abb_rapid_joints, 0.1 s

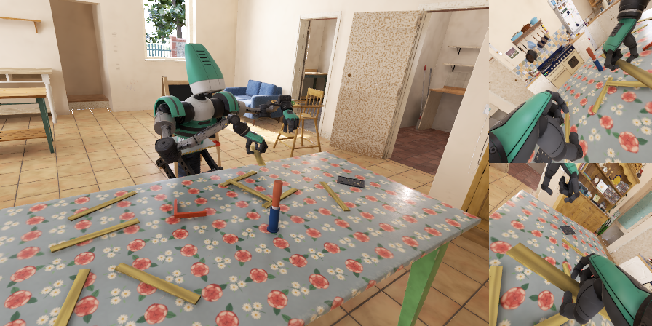R joints 76 34 -51 108 65 -74 11, 545 -9 941, 8 10 -99, 64 76 12, 15, tips 18 26 107, 18 66 108, 6 45 63, -10 43 56, -22 42 51. L joints 66 71 -32 114 87 -64 2, 550 241 1008, 21 -15 -97, -79 55 -26, 24, tips 17 -19 106, 17 -74 107, 6 -43 74, -10 -40 66, -21 -39 59. Torso joints 166. Base. Camera 1353 -1014 1424, -61 69 -38, 73 68 6
T_ROB_R: MoveAbsJ [76.2,33.7,-50.9,107.7,64.9,-74.2,11.4], vmax, fine, tool0;
T_ROB_R: g_MoveTo 15.0;
T_ROB_R: Set_thumb [17.6,25.7,107.0];
T_ROB_R: Set_index [17.6,66.5,107.7];
T_ROB_R: Set_middle [6.4,44.8,62.5];
T_ROB_R: Set_ring [-10.1,42.6,55.9];
T_ROB_R: Set_little [-21.7,41.8,51.1];
T_ROB_L: MoveAbsJ [66.1,70.8,-31.7,113.7,86.8,-63.5,1.6], vmax, fine, tool0;
T_ROB_L: g_MoveTo 24.4;
T_ROB_L: Set_thumb [16.8,-19.3,106.2];
T_ROB_L: Set_index [16.7,-74.2,107.4];
T_ROB_L: Set_middle [6.2,-43.1,74.2];
T_ROB_L: Set_ring [-9.7,-39.7,66.4];
T_ROB_L: Set_little [-21.5,-39.0,59.1];
Set_torso [166.1];
Set_base [0.0,0.0,0.0];

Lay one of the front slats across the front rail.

T_ROB_R: MoveAbsJ [75.8,32.6,-52.0,102.5,71.1,-74.4,-1.2], vmax, fine, tool0;
T_ROB_R: g_MoveTo 0.2;
T_ROB_R: Set_thumb [17.5,30.1,105.3];
T_ROB_R: Set_index [18.7,60.3,105.6];
T_ROB_R: Set_middle [6.4,44.6,63.2];
T_ROB_R: Set_ring [-10.1,42.5,55.9];
T_ROB_R: Set_little [-21.0,41.0,51.8];
T_ROB_L: g_MoveTo 24.1;
T_ROB_L: Set_thumb [16.7,-18.8,107.0];
T_ROB_L: Set_index [16.5,-73.7,107.5];
T_ROB_L: Set_middle [6.2,-43.1,74.3];
T_ROB_L: Set_ring [-9.7,-39.7,66.6];
T_ROB_L: Set_little [-21.2,-39.1,58.9];
